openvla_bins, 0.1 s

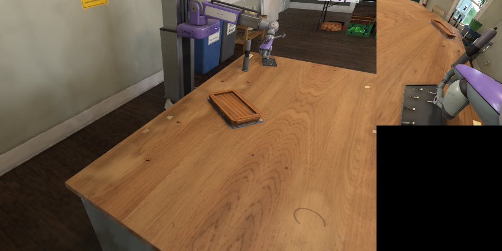R 572 -484 1805, 13 86 49, -69 44 -58, 0, tips 18 44 102, 20 54 102, 7 33 75, -8 29 69, -17 31 60. Base. Camera 698, -2 -82 -58

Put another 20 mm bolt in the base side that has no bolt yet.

121 129 112 125 136 130 0 128 128 128 128 128 128 128 128 128 128 128 128 128 128 128 128 128 128
